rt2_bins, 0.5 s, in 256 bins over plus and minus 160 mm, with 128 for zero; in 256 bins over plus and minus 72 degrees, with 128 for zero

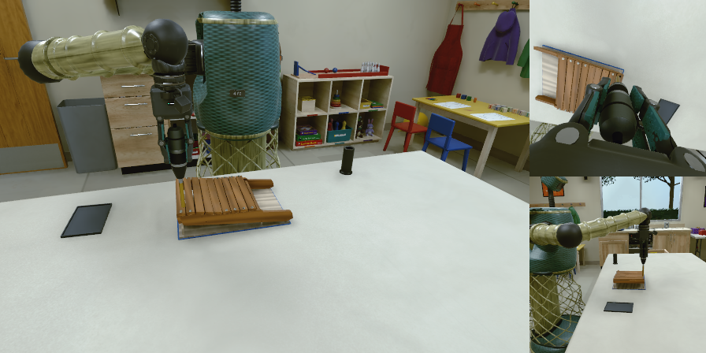R 767 -138 236, 0 0 -100, 18 -98 0, 35. Base. Camera 1463 4 517, -89 8 -45, 8 100 2

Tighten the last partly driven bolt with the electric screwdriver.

0 130 124 122 128 128 128 197 128 128 128
